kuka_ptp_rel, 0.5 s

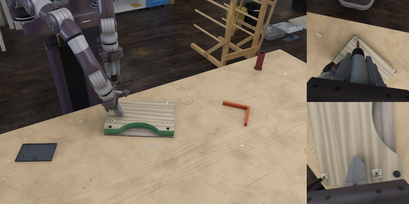R joints -20 93 -4 53 33 36 114, 545 64 59, 0 34 -94, 87 -47 -17, 0. L joints -15 45 9 106 -1 19 16, 440 88 211, 1 0 -100, 0 100 0, 32. Torso joints 835. Base. Camera 1493 -245 899, -70 36 -62, 46 89 -1

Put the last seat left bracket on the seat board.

R: PTP_REL {A1 0.23, A2 -6.63, A3 1.94, A4 7.23, A5 0.58, A6 -2.17, A7 -0.95}
R: GRIP(24.0)
L: PTP_REL {A1 0.78, A2 -3.82, A3 -1.01, A4 1.63, A5 0.07, A6 3.18, A7 -0.85}
L: GRIP(22.1)
